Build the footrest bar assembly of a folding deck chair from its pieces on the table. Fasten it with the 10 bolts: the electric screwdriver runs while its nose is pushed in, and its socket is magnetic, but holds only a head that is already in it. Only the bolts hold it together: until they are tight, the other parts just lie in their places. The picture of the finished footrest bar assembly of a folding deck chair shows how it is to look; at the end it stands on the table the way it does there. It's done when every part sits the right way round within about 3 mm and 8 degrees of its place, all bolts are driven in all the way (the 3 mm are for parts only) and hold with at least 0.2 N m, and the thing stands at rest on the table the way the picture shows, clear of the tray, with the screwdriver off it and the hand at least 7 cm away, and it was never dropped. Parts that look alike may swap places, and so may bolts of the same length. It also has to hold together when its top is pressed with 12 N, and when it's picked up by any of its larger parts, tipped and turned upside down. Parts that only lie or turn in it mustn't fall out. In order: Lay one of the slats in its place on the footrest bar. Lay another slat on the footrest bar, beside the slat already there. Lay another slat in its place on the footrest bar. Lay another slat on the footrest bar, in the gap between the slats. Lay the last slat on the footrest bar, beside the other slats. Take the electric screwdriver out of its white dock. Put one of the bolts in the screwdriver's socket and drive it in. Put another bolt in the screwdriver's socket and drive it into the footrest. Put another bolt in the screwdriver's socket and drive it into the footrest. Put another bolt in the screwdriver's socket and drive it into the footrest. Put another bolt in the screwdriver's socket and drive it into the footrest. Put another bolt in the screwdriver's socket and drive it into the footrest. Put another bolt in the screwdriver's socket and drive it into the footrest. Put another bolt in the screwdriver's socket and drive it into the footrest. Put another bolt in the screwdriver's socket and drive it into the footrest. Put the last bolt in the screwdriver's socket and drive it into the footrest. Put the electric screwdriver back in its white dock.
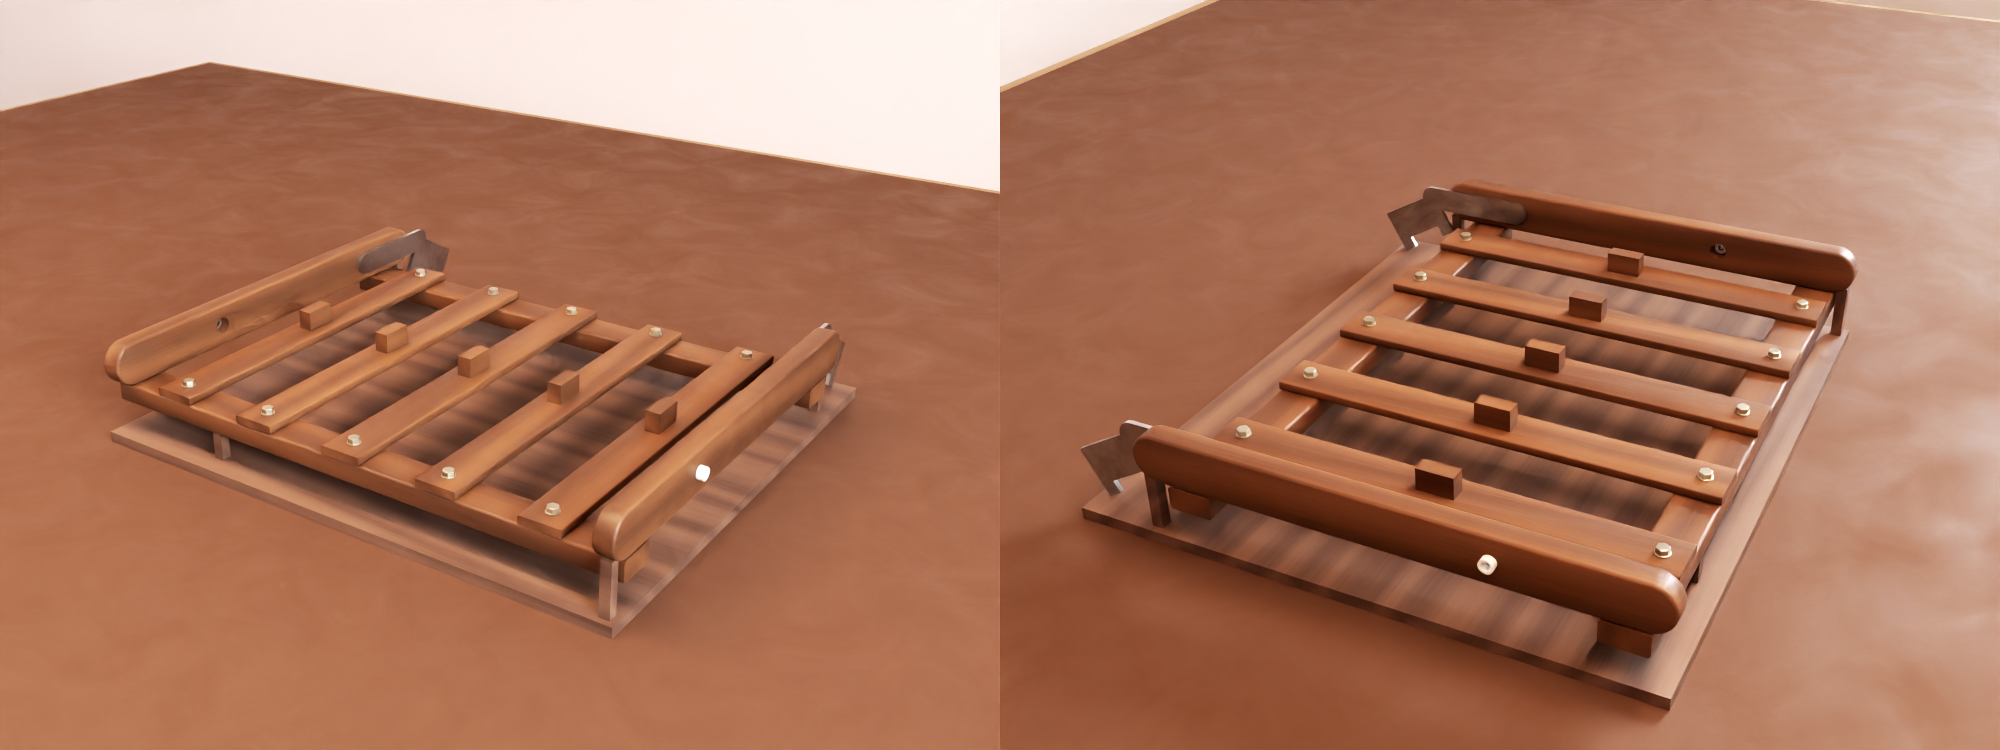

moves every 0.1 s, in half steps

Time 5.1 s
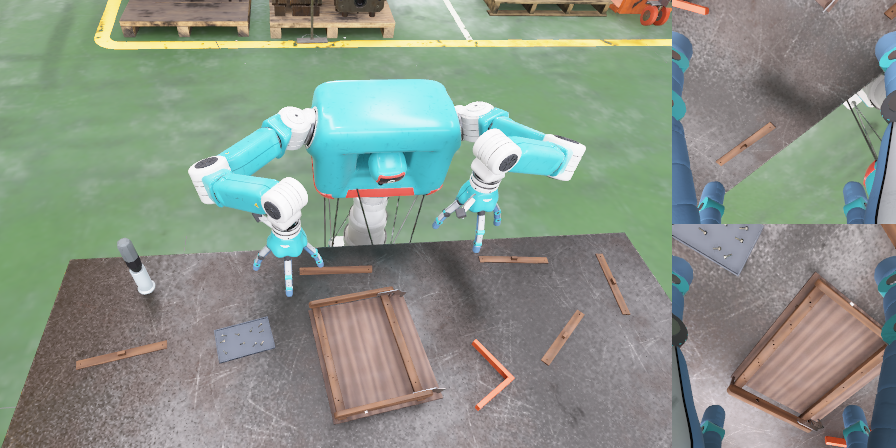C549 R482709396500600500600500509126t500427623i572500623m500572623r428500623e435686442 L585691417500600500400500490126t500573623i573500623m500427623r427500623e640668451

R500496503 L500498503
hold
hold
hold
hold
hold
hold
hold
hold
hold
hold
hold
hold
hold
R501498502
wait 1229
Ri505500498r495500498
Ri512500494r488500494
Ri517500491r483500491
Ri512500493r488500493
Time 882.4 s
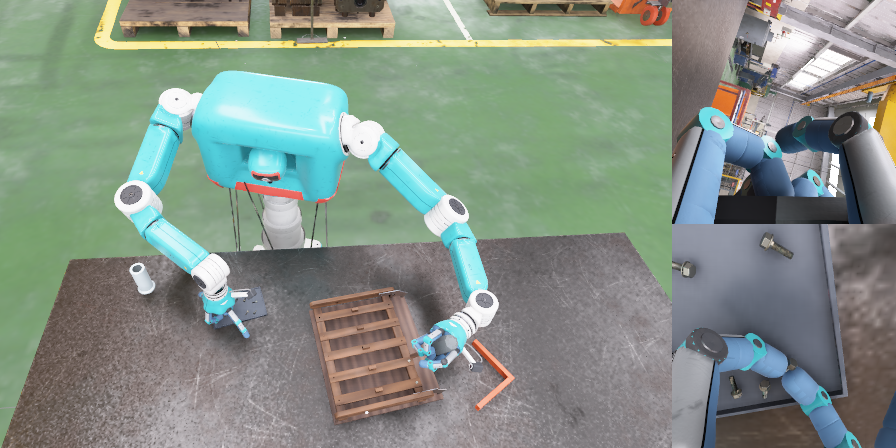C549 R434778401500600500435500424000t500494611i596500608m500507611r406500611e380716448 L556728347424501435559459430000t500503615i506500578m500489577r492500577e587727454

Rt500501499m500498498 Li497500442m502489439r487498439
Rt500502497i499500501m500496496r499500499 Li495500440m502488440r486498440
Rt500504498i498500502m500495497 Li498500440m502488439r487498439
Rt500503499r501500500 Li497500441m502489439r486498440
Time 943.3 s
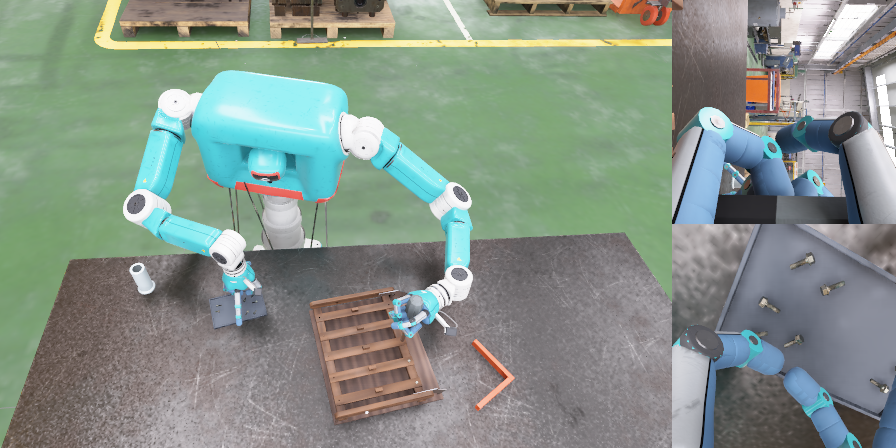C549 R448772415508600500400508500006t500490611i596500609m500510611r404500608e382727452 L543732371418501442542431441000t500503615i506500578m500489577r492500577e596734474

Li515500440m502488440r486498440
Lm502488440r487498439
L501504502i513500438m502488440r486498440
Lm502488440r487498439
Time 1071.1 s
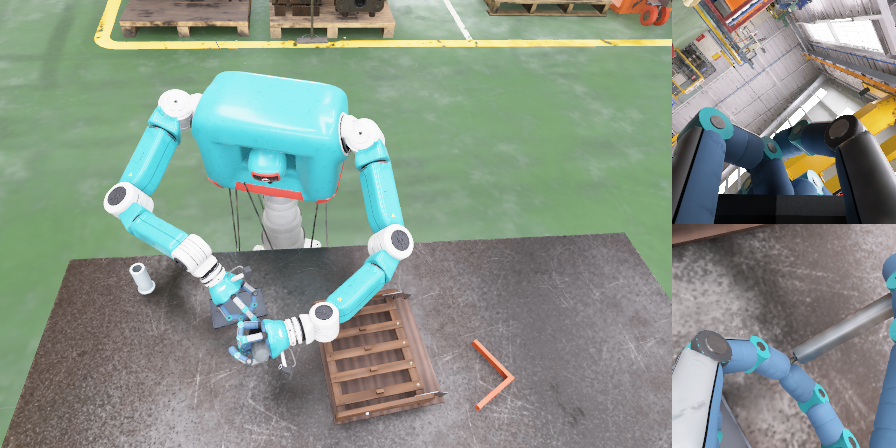C549 R457750387560573468431528433000t500495611i576500621m500506611r425500622e371721452 L453727352406501467533520408000t500499613i506500577m500489577r492500577e546728429

Lt501500500i515499440m503488440r486497440
Lt501500500i514499438m503488440r487497439
Lt501500500i515499440m503488440r486497440
Lt501500500i515499440m503488440r487497439
Lt501500500i514499438m503488440r486497440
Lt501500500i515499440m503488440r487497439
Lt501500500i515499440m503488440r486497440
Lt501500500i514499438m503488440r487497439
Lt501500500i515499440m503488440r486497440
Lt501500500i515499440m503488440r487497439
Li514499438m503488440r486497440
Li515499440m503488440r487497439
Li515499440m503488440r486497440
Li514499438m503488440r487497439
Lt501499500i515499440m503488440r486497440
Lt501499500i515499440m503488440r487497439
Lt501499500i514499438m503488440r486497440
Lt501500500i515499440m503488440r487497439
Lt501500500i515499440m503488440r486497440
Lt501500500i514499438m503488440r487497439
Lt501500500i515499440m503488440r486497440
Li515499440m503488440r487497439
Lt501501500i514499438m503488440r486497440
Lt501501500i515499440m503488440r487497439
Lt501501500i515499440m503488440r486497440
Lt501500500i514499438m503488440r487497439
Lt501500500i515499440m503488440r486497440
Li515499440m503488440r487497439
Lt501499500i514499438m503488440r486497440
Lt501499500i515499440m503488440r487497439
Li515499440m503488440r486497440
Li514499438m503488440r487497439
Li515499440m503488440r486497440
Lt501500499i515499440m503488440r487497439
Li514499438m503488440r486497440
Lt501500500i515499440m503488440r487497439
Lt501500500i515499440m503488440r486497440
Li514499438m503488440r487497439
Lt501499500i515499440m503488440r486497440
Lt501499500i515499440m503488440r487497439
Lt501499500i514499438m503488440r486497440
Lt501500500i515499440m503488440r487497439
Lt501500500i515499440m503488440r486497440
Lt501500500i514499438m503488440r487497439
Lt501500500i515499440m503488440r486497440
Lt501500500i515499440m503488440r487497439
Lt501500500i514499438m503488440r486497440
Lt501500500i515499440m503488440r487497439
Li515499440m503488440r486497440
Li514499438m503488440r487497439
Lt501501500i515499440m503488440r486497440
Lt501501500i515499440m503488440r487497439
Li514499438m503488440r486497440
Lt501500500i515499440m503488440r487497439
Li515499440m503488440r486497440
Lt501499500i514499438m503488440r487497439
Lt501499500i515499440m503488440r486497440
Li515499440m503488440r487497439
Li514499438m503488440r486497440
Li515499440m503488440r487497439
Li515499440m503488440r486497440
Lt501500499i514499438m503488440r487497439
Lt501500499i515499440m503488440r486497440
Lt501500500i515499440m503488440r487497439
Lt501500500i514499438m503488440r486497440
Lt501499500i515499440m503488440r487497439
Lt501499500i515499440m503488440r486497440
Lt501499500i514499438m503488440r487497439
Lt501500500i515499440m503488440r486497440
Lt501500500i515499440m503488440r487497439
Lt501500500i514499438m503488440r486497440
Lt501500500i515499440m503488440r487497439
Lt501500500i515499440m503488440r486497440
Lt501500500i514499438m503488440r487497439
Lt501500500i515499440m503488440r486497440
Lt501500500i515499440m503488440r487497439
Lt501500500i514499438m503488440r486497440
Lt501500500i515499440m503488440r487497439
Lt501500500i515499440m503488440r486497440
Lt501500500i514499438m503488440r487497439
Lt501500500i515499440m503488440r486497440
R501498502t500504497m500491493 Lt501500500i515499440m503488440r487497439
Rt500499500m500500501 Lt501500500i514499438m503488440r486497440
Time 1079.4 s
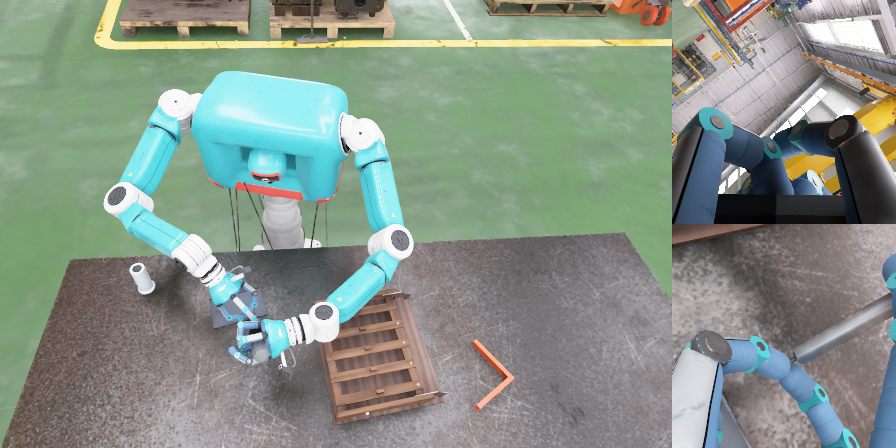C549 R457750387560573468431528433000t500495611i576500621m500506611r425500622e372721452 L453727352406501467533520408000t500500614i506500577m500489577r492500577e546728429

Rt500498500m500502500 Lt501500500i515499440m503488440r487497439
Rt500497500m500503500 Lt501500500i515499440m503488440r486497440
Rt500497500m500504500 Lt501500500i514499438m503488440r487497439
Ri501500499m500503500r499500499 Lt501500500i515499440m503488440r486497440
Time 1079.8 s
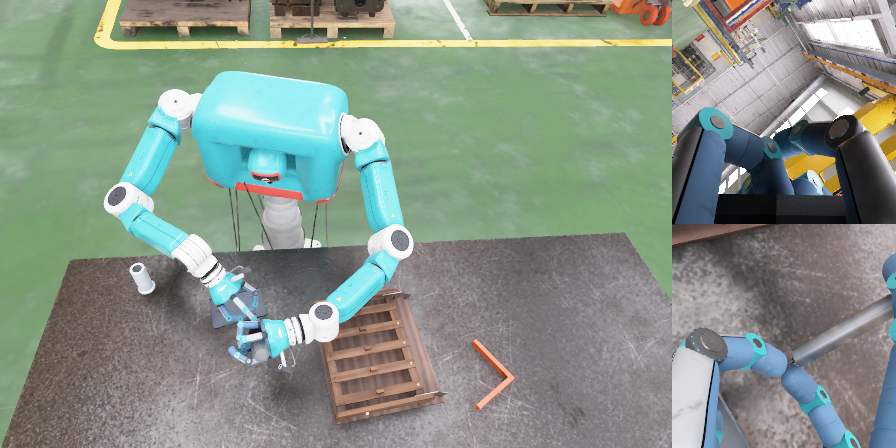C549 R457750387560573467431528433004t500492611i576500621m500509611r425500622e372721452 L453727352406500466533520408000t500500614i506500577m500489577r492500577e546729429

Lt501500500i515499440m503488440r487497439
Rt500499500 Lt501500500i514499438m503488440r486497440
R498496504i501500500r499500500e496494501 L503494500t501500500i515499440m503488440r487497439
R494496509 L505490497t501500500i515499440m503488440r486497440
R490496517500498500500 L512484496499500498500t501500500i514499438m503488440r487497439
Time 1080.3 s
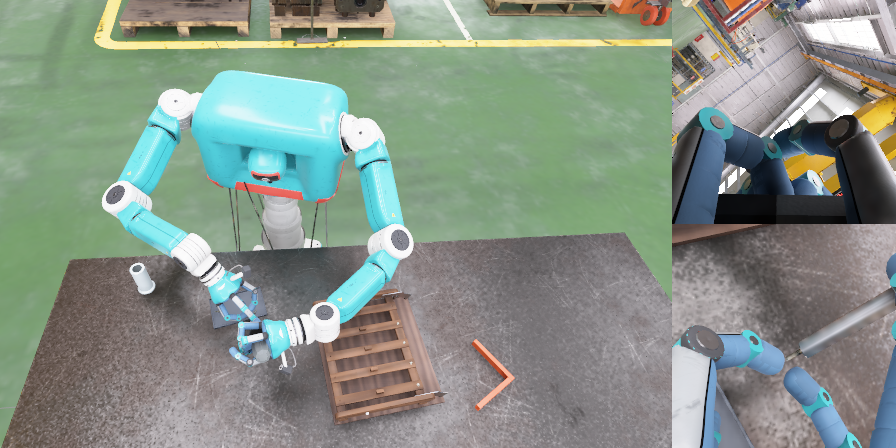C549 R457750388561573468431528433006t500490611i578500620m500510611r423500621e370720452 L454726352406500466533520408000t500500614i506500577m500489577r492500577e546728429

R487498524501496502500 L520478498496500498500t501500500i515499440m503488440r486497440
R483500529496492508500 L536472506492502496500t501500500i515499440m503488440r487497439
R481504533491484516500 L551468518485504493500t501500500i514499438m503488440r486497440
R487510534487472524500i501500499r498500499 L563466531481504491500t501500500i515499440m503488440r487497439
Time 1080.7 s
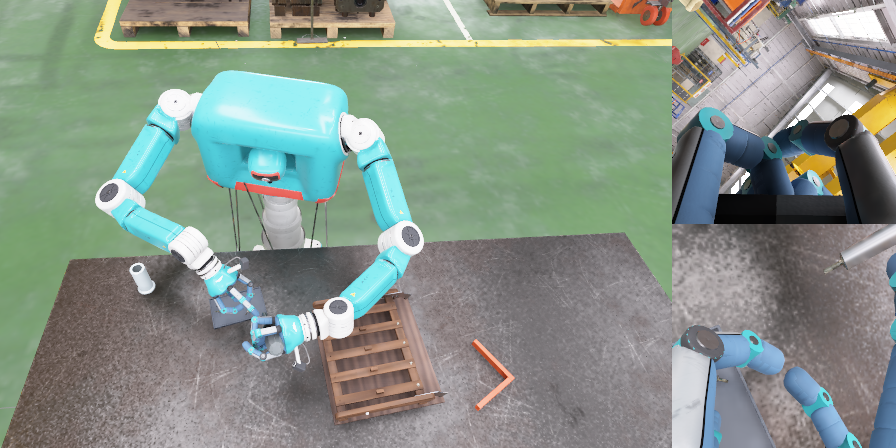C549 R453751394557576470436519426006t500490611i578500621m500510611r423500621e366720454 L463721354405500468532510406000t500500614i506500577m500489577r492500577e553727430

R494516533484460533500i509500495r489500494 L570468544479504491500t501500500i515499440m503488440r486497440
R499518533483452539500i511500493r488500493 L576472552477504492500t501500500i514499438m503488440r487497439
R500520532481446540500i514500491r487500491 L581474553474506491500t501500500i515499440m503488440r486497440
R502522530483442541500i511500493r490500493 L583476552473506492500t501500500i515499440m503488440r487497439
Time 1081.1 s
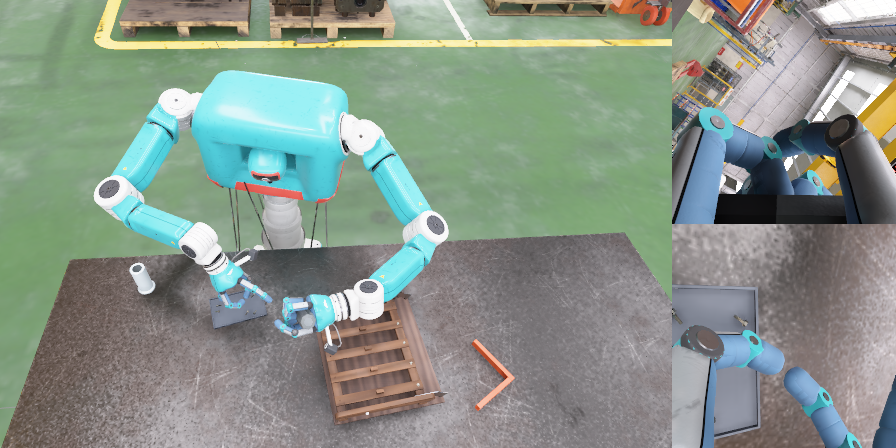C549 R452756401543587478467493406006t500490611i590500613m500510611r411500614e367716452 L480716365405501470529491405000t500500614i506500577m500489577r492500577e570725438

R503522532487440541500r492500494 L582478555473506492500t501500500i514499438m503488440r486497440
R502522530490438539500i504500497r495500496e530470484 L583486556474506491500t501500500i515499440m503488440r487497439
R501522529491436536500 L583490556475506493500t501500500i515499440m503488440r486497440
R502522528494436533500i501500499r499500499 L581496556474506494500t501500500i514499438m503488440r487497439
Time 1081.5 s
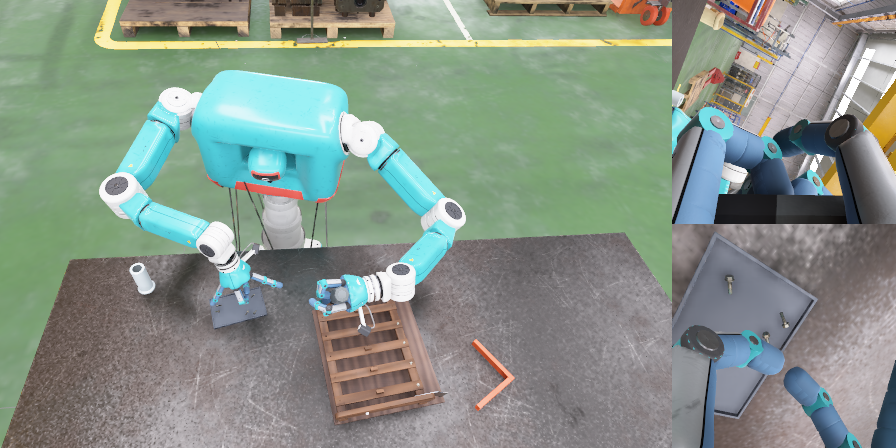C549 R452762407525596487518482403006t500490611i595500610m500510611r406500610e373710449 L498714377404501474525471408000t500500614i506500577m500489577r492500577e585726451

R501524529499434533500r498500498 L579500554474506494500t501500500i515499440m503488440r486497440
R502522528502436530500i502500498 L580504551474506494500t501500500i515499440m503488440r487497439
R503520525503438529500 L583508552474506494500t501500500i515499440m503488440r486497440
R503520522504448524500 L584514554474506494500t501500500i515499440m503488440r487497439
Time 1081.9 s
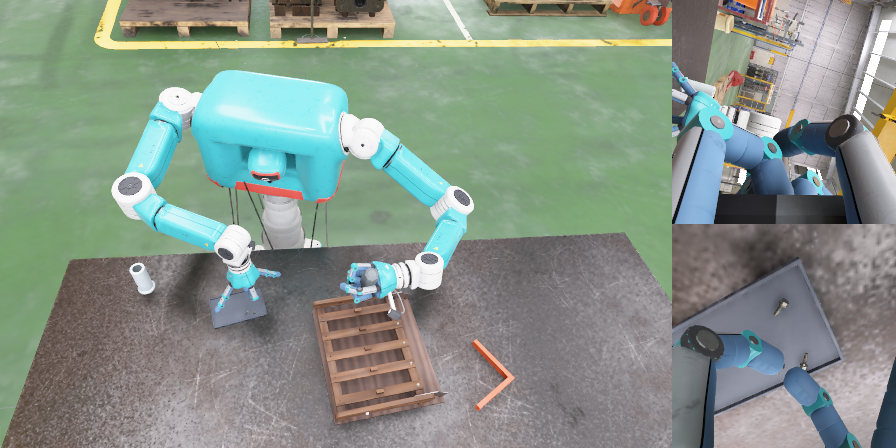C549 R452768413507600496563493423006t500490611i595500610m500510611r406500610e382707446 L515716389403500477520452415000t500500614i506500577m500489577r492500577e594728465

R503522518505460518500 L584520554472506495500t501500500i514499438m503488440r486497440
R501516512504472512500 L578522553474506494500i514499438m503488440r487497439
R500508507502486506500 L573522549477504494500i514499438m503488440r486497440
R501504504501494502500 L560522541481504497500t501499499i515499440m503488440r487497439
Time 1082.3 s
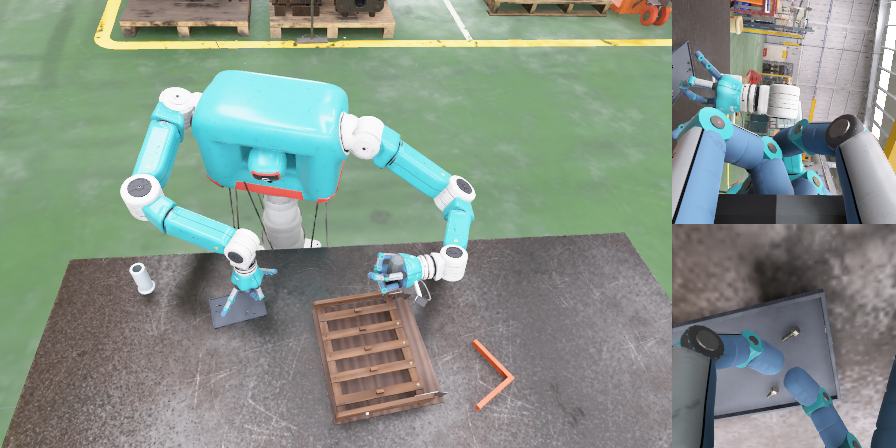C549 R452772415499600499576500435006t500490611i595500610m500510611r406500610e387708446 L532721400402501480515436424000t500500614i506500577m500489577r492500577e599731479

L545526529484504499500t501499499i515499440m503488440r486497440
L528524519489502498500i514499438m503488440r487497439
L514520512t501500500i514499438m503488440r486497440
L505512507t501500500i514499438m503488440r487497439
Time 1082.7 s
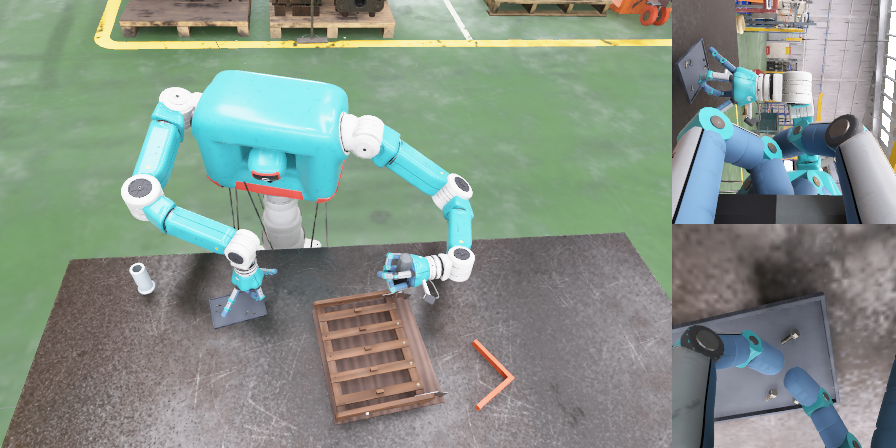C549 R452772415499600499576500435006t500490611i595500610m500510611r406500610e387708446 L537727404402500481514431429000t500499613i506500577m500489577r492500577e599734485

L501506502t501500500i515499440m503488440r486497440
Lt501500500i515499440m503488440r487497439
L500498503t501500500i514499438m503488440r486497440
Lt501500500i514499438m503488440r487497439
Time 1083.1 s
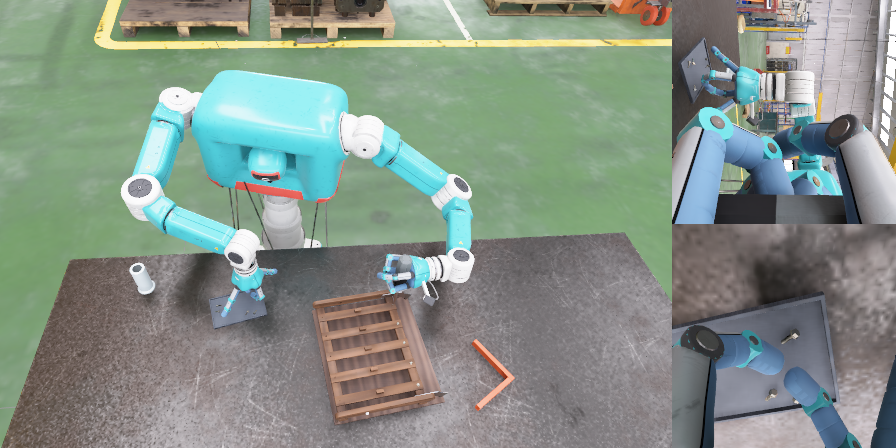C549 R452772415500600499576500435006t500490611i595500610m500510611r406500610e387708446 L537728404402500482514431429000t500500613i506500577m500489577r492500577e598735485

Lt501499500i514499438m503488440r486497440
Lt501499500i515499440m503488440r487497439
Lt501499500i515499440m503488440r486497440
Lt501500500i514499438m503488440r487497439
Lt501500500i514499438m503488440r486497440
L501494502499500498500t501500500i514499438m503488440r487497439
Lt501500500i515499440m503488440r486497440
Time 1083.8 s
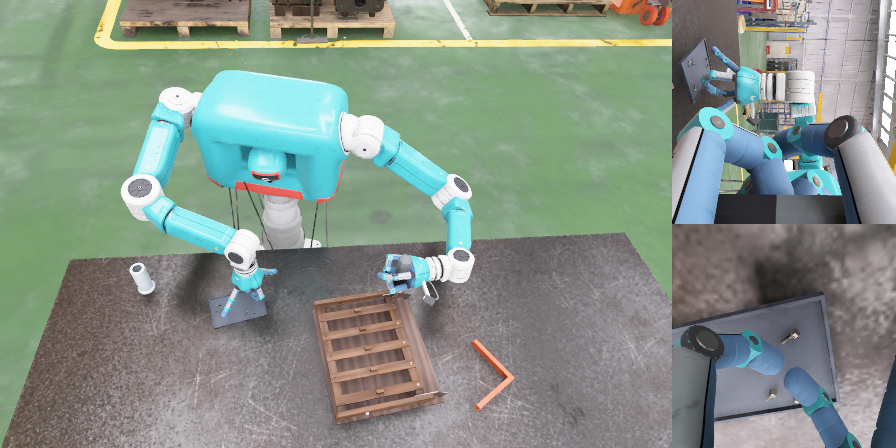C549 R452772415500600499576500435006t500490611i595500610m500510611r406500610e387708446 L537728404402500481514431429000t500499613i506500577m500489577r492500577e598735485

Lt501501500i515499440m503488440r487497439
Lt501501500i514499438m503488440r486497440
Li514499438m503488440r487497439
Lt501500500i514499438m503488440r486497440
Lt501500500i515499440m503488440r487497439
Lt501499500i515499440m503488440r486497440
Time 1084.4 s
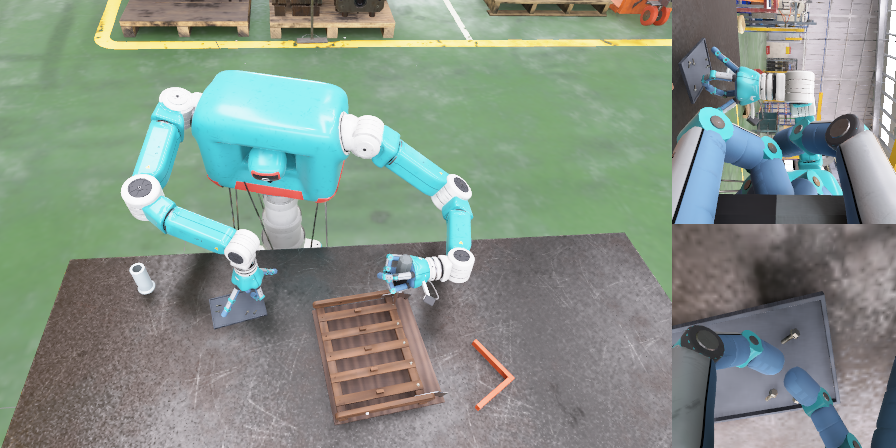C549 R452772415500600499576500435006t500490611i595500610m500510611r406500610e387708446 L537728404402500481514431429000t500500613i506500577m500489577r492500577e598735485

Lt501499500i514499438m503488440r487497439
Lt501499500i514499438m503488440r486497440
Lt501500500i514499438m503488440r487497439
Lt501500500i515499440m503488440r486497440
Lt501500500i515499440m503488440r487497439
Lt501500500i514499438m503488440r486497440
Lt501500500i514499438m503488440r487497439
Lt501500500i514499438m503488440r486497440
Lt501500500i514499438m503488440r487497439
Lt501500500i515499440m503488440r486497440
Lt501500500i515499440m503488440r487497439
Lt501500500i514499438m503488440r486497440
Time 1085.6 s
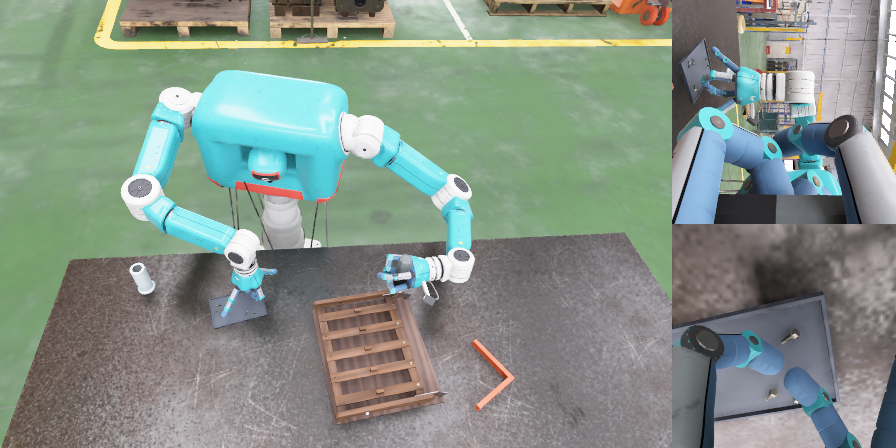C549 R452772415500600499576500435006t500490611i595500610m500510611r406500610e387708446 L537728404402500481514431429000t500500614i506500577m500489577r492500577e598735485

Lt501500500i514499438m503488440r487497439
Lt501500500i514499438m503488440r486497440
Lt501500500i514499438m503488440r487497439
Lt501500500i515499440m503488440r486497440
Lt501500500i515499440m503488440r487497439
Lt501500500i514499438m503488440r486497440
Lt501500500i514499438m503488440r487497439
Lt501500500i514499438m503488440r486497440
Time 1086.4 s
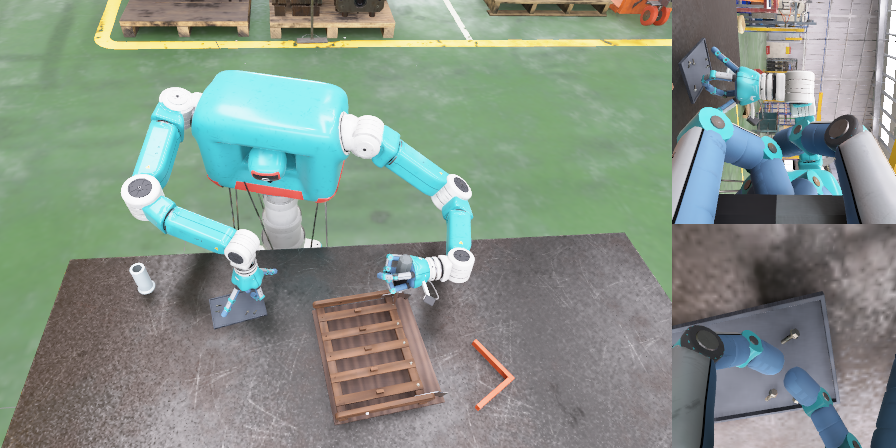C549 R452772415500600499576500435006t500490611i595500610m500510611r406500610e387708446 L537728404402500481514431429000t500500614i506500577m500489577r492500577e598735485

Lt501500500i514499438m503488440r487497439
Lt501500500i515499440m503488440r486497440
Lt501500500i515499440m503488440r487497439
Lt501500500i514499438m503488440r486497440
Lt501500500i514499438m503488440r487497439
Lt501500500i514499438m503488440r486497440
Lt501500500i514499438m503488440r487497439
Lt501500500i515499440m503488440r486497440
Lt501500500i515499440m503488440r487497439
Lt501500500i514499438m503488440r486497440
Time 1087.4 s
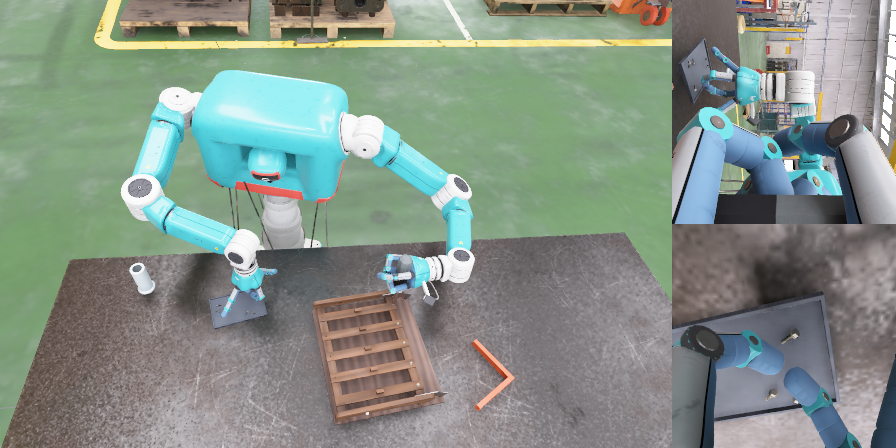C549 R452772415500600499576500435006t500490611i595500610m500510611r406500610e387708446 L537728404402500481514431429000t500500614i506500577m500489577r492500577e598735485

Lt501500500i514499438m503488440r487497439
Lt501500500i514499438m503488440r486497440
Lt501500500i514499438m503488440r487497439
Lt501500500i515499440m503488440r486497440
Lt501500500i515499440m503488440r487497439
Lt501500500i515499440m503488440r486497440
Lt501500500i515499440m503488440r487497439
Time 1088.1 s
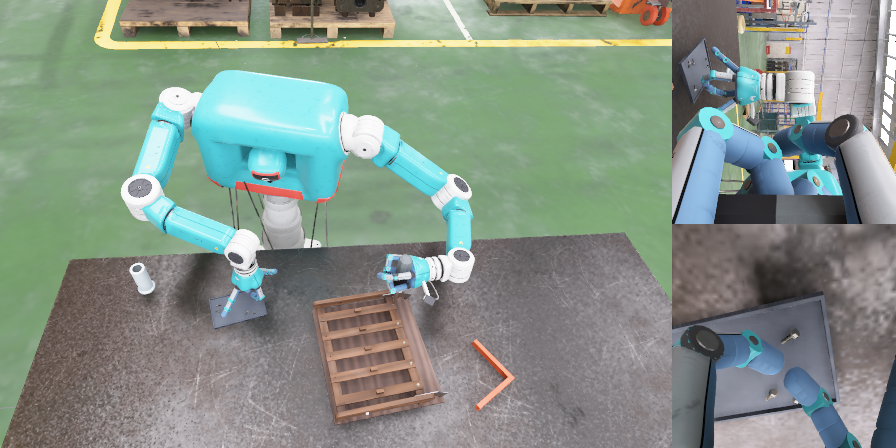C549 R452772415500600499576500435006t500490611i595500610m500510611r406500610e387708446 L537728404402500481514431429000t500500614i506500577m500489577r492500577e598735485

Lt501500499i515499440m503488440r486497440
Lt501499499i515499440m503488440r487497439
Lt501499500i515499440m503488440r486497440
Lt501499500i515499440m503488440r487497439
L498496501t501500500i515499440m503488440r486497440
L497496502t501500500i515499440m503488440r487497439
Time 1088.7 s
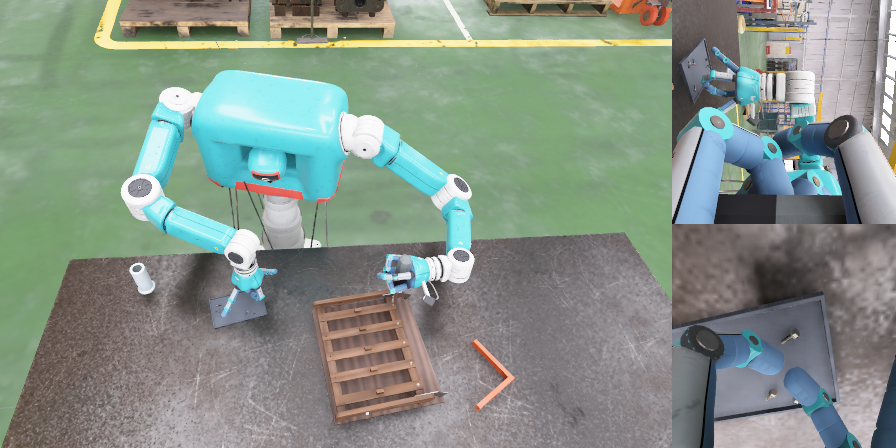C549 R452772415500600499576500435006t500490611i595500610m500510611r406500610e387708446 L537728404402500481514431429000t500499613i506500577m500489577r492500577e598735485

L497498502t501500500i515499440m503488440r486497440
Lt501500500i515499440m503488440r487497439
L500500503t501500500i515499440m503488440r486497440
L500500503t501500500i515499440m503488440r487497439
